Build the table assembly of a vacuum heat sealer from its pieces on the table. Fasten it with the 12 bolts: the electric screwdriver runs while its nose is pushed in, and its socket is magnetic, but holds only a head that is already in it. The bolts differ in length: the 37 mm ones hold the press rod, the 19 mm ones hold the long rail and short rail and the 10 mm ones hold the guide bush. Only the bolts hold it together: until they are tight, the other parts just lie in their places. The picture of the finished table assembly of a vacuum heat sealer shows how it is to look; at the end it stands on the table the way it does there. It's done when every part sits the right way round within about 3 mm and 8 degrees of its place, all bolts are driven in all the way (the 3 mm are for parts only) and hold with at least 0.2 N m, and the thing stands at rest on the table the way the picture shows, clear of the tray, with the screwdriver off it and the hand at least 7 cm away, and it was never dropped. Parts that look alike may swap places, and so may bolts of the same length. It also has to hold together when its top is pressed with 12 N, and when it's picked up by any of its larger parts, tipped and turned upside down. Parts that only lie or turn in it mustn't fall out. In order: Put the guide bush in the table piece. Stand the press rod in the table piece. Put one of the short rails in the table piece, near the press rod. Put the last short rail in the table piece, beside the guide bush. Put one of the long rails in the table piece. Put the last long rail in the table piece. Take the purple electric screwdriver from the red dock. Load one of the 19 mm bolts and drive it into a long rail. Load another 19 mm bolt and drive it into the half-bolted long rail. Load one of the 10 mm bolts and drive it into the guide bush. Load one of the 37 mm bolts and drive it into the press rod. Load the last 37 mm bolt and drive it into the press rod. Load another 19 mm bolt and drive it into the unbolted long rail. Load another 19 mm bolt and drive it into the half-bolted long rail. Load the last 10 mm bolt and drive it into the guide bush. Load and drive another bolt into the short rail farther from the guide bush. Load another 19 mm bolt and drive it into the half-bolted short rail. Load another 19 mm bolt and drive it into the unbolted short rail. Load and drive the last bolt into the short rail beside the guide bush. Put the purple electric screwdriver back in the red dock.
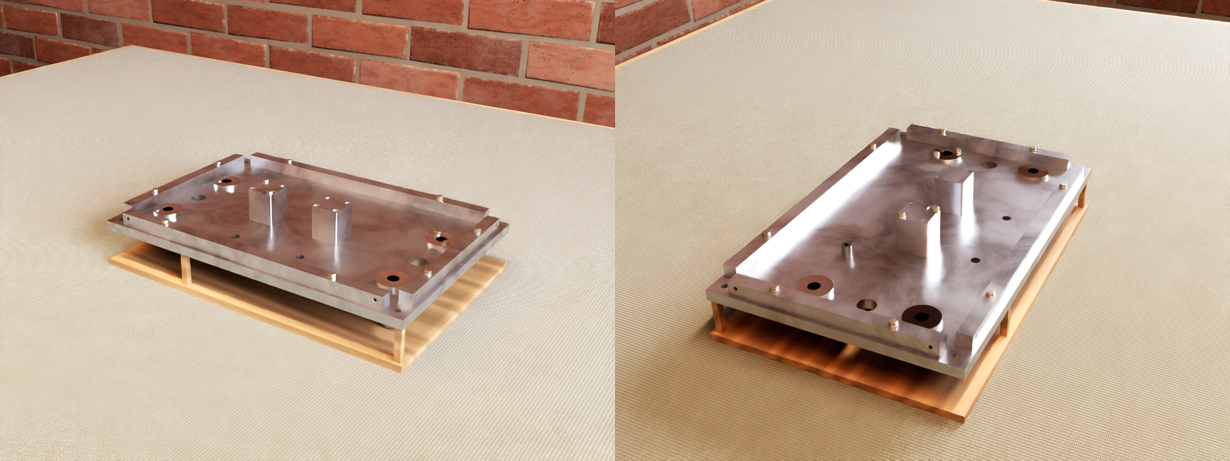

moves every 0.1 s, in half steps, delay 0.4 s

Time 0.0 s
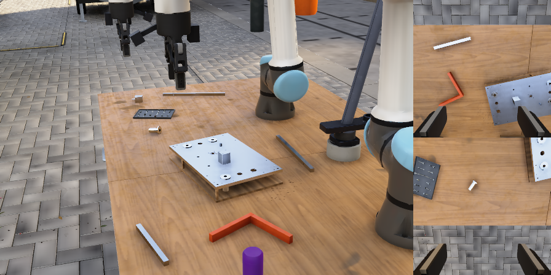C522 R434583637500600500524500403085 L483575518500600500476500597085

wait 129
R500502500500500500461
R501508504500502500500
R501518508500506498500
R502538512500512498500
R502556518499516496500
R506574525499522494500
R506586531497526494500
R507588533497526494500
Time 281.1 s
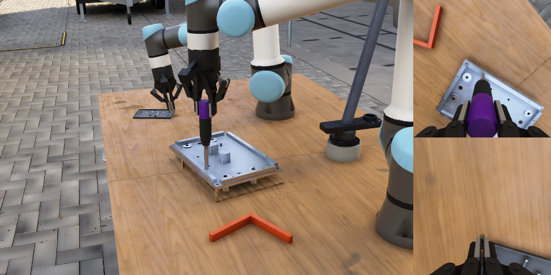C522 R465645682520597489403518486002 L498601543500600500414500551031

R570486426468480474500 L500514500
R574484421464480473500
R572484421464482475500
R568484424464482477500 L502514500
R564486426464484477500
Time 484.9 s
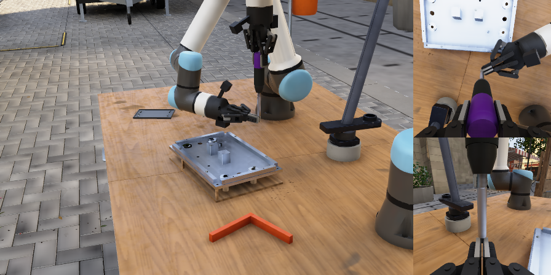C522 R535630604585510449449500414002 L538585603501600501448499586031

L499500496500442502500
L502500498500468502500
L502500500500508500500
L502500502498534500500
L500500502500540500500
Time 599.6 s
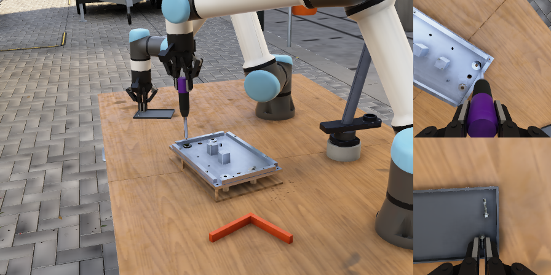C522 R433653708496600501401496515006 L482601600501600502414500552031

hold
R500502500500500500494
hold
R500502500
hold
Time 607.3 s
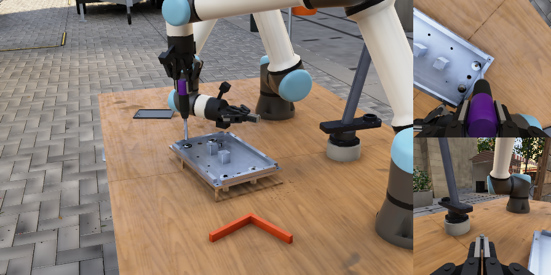C522 R535629604585506448448500414002 L482602600501600502414500551031

hold
hold
hold
hold
hold
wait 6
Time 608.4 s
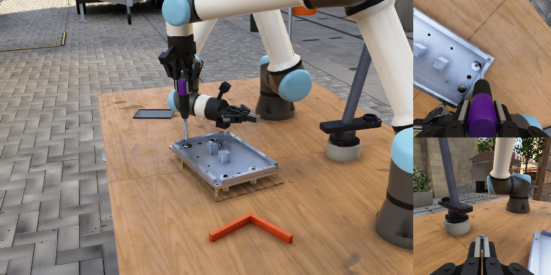C522 R535629604585506448448500414002 L482602600501600502414500551031

hold
hold
hold
hold
hold
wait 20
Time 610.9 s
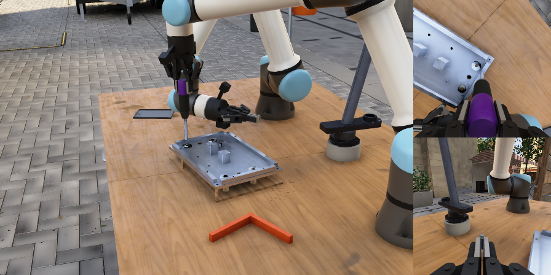C522 R535629604585506448448500414002 L482602600501600502414500551031

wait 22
L500510500
L500508500
L502502500
L502496500
L512490500
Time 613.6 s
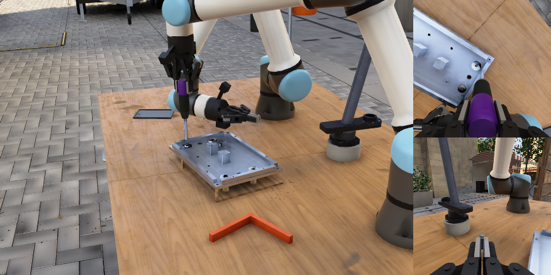C522 R535629604585506448448500414002 L482602600501600502414500552031

L526482500
L549470503
L563466505
L577464505
L586464506
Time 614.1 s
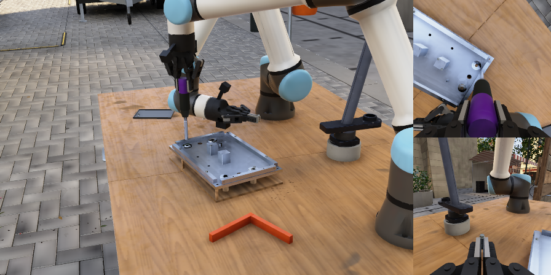C522 R535630604585506448448500414002 L483601600499600502414498551031

L589464504
L591464503
L589464504
L590464506
L590466506
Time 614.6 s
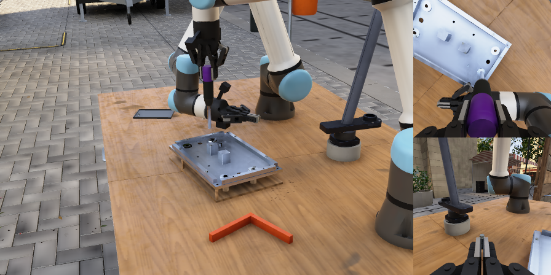C522 R535630604585506448448500414002 L500593601501600502414499551031

L587470504
L573476504
L553486505
L531496504
L512502502
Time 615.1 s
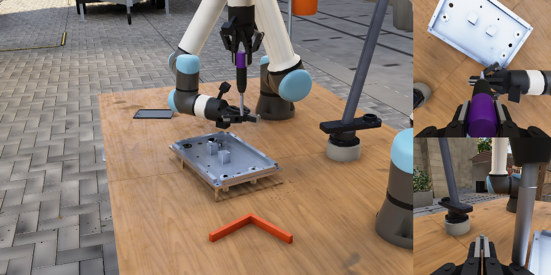C522 R535630604585506448448500414002 L527583602501600502414499551031

L502502500
hold
hold
hold
hold
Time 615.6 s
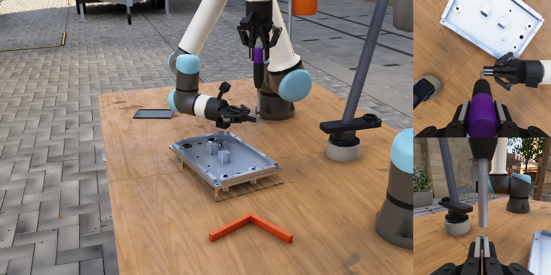C522 R535630604585506448448500414002 L538581603501600502414499551031

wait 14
L500502500
L500504500
L500506500
L500506500
L500506502
L500504502
L500504500
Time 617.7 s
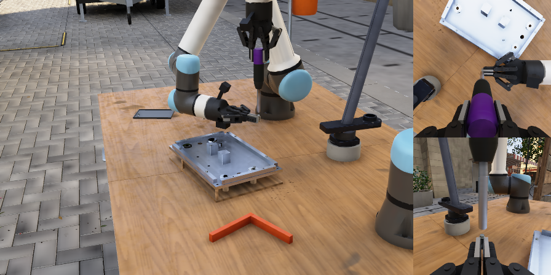C522 R535630604585506448448500414002 L537582603501600502414500552031

L500506500
L500506500
R500498500 L500504500
L500504500500522500500
L502504500500552500500
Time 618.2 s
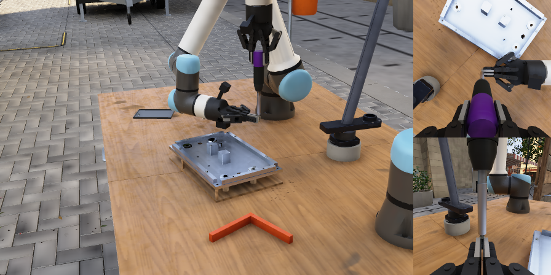C522 R535630604585506448448500414002 L538584603501600502414500552031

L502504500500570500500
L502504500500574500500
L500504498500574500500
L500504498500574500500
L498504500500572500500
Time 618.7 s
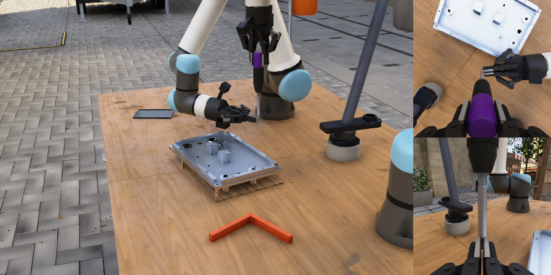C522 R535630604585506448448500414002 L538584603501600502425499567031

L498504500500570500500
L500502500500530500500
L500500502500474500500
L500500502500460500500
L500500500500480500500
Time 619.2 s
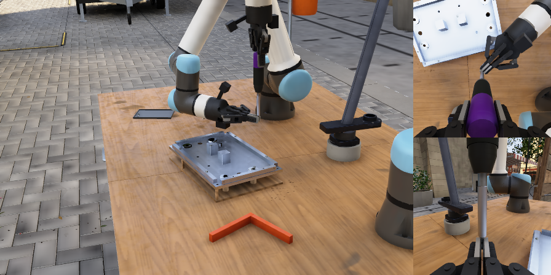C522 R535630604585506448448500414002 L538585603502600501484500599031

hold
hold
hold
hold
hold
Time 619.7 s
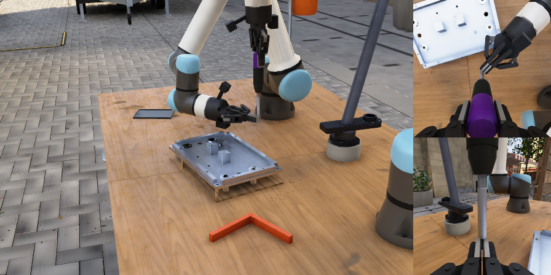C522 R535629604585506448448500414001 L538585603502600501481500598031

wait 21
R500500500500500498514
R500500500500500498506
L500500500
hold
hold
hold
hold
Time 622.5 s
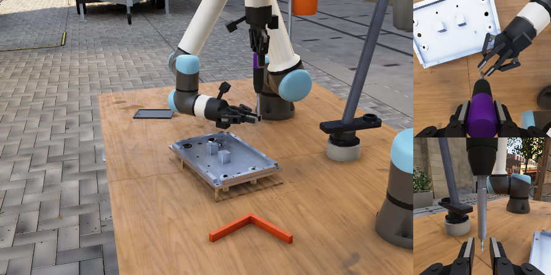C522 R535629604585505448448500414020 L538585603502600501481500598031

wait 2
R494500503
R489500508 L500496500
R476500517499500504500 L500492500
R463500525495498511503 L500490500
R449504537491498519500 L499490496500498500500
R440508549488496530495 L500490488500494500500
R437512553485494540500 L500494468500486500500
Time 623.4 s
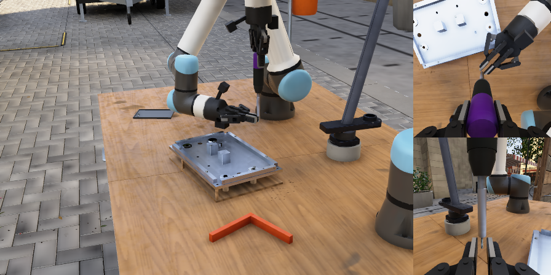C522 R534629605585505448448500414012 L538585603502600501481500598031

R433514556480492547500 L498500446500478502500
R433514558481488549500 L497506424500468502500
R437512555484486547500 L499510405500462500500
R435512557485484549500 L499510395498458500500
R434514560485482549500 L497510393498456500500
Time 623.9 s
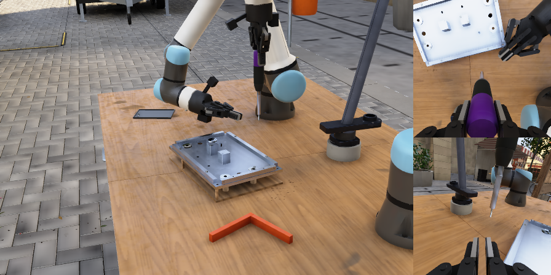C522 R521631615584517449451485414009 L538583601502600501478500597031

R432514560485480549500 L498510395498456500500
R430516560485476551500 L496512396498456500500
R430514560487474548500 L496514402498458500500
R430514560491472548500 L497516408498462498500
R430514560492470547500 L498518428498470500500
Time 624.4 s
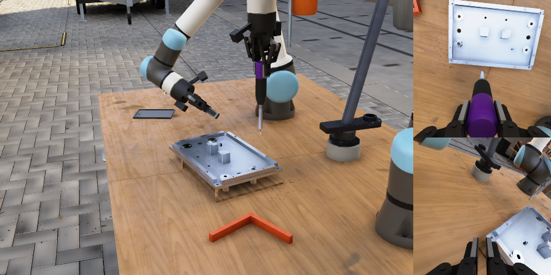C522 R502635632575547453478451416009 L537586574501600502443499582031

R428514563492468547500 L499520448498478500500
R430514560494468543500 L500516472496488501500
R428516561496464545500 L498510488
R430516562498462545500 L500504498
R432514560502464542500
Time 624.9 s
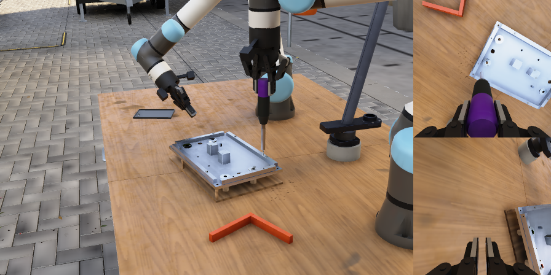C522 R482638649558572462524441423009 L536591549501600503417499556031

R431512558504464540500
R431512558503462538500
R433512558507462535500
R430512560509460537500
R430512560511458537500
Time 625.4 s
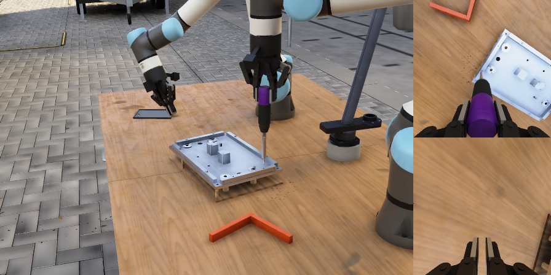C522 R464642666536590474567456440009 L536594545500600502414499552031

R430514560513458535500
R433512556515460532500
R440510551514464528500
R455508537511472521500
R471506524508482515500
